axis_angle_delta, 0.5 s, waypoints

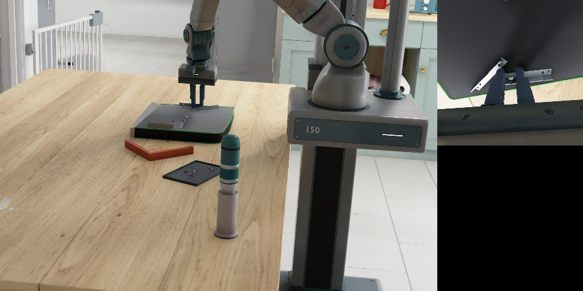R -200 -407 47, -19 0 -98, -5 -100 0, 14. Base. Camera 1964 -152 581, -95 -8 -29, -10 99 4

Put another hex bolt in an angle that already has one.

position: 0.3 0.0 2.1; rotation: -0.80 -0.09 0.59 0.1; gripper: 1.1
base: 0.0 0.0 0.0
